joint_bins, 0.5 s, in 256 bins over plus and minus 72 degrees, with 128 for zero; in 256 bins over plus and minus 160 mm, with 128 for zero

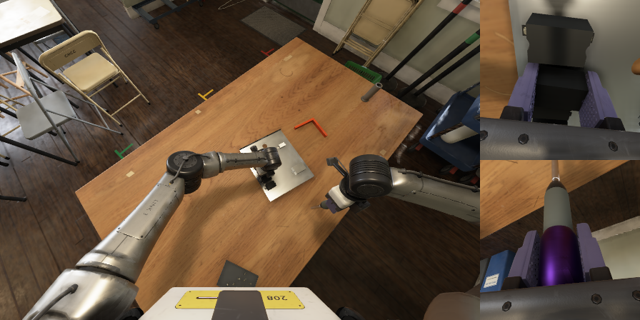R joints 69 73 -85 142 85 -96 48, 270 -305 282, -25 -10 -96, 38 -93 -1, 36. L joints 60 -6 -104 62 66 -69 102, 451 -119 34, 0 1 -100, 42 -91 0, 44. Torso joints 433. Base. Head 0 69. Camera 216 0 796, 36 0 -93, 0 -100 0

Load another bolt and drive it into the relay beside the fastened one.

128 128 128 128 128 128 128 0 132 132 129 137 130 125 138 93 128 128 128 128 128 128
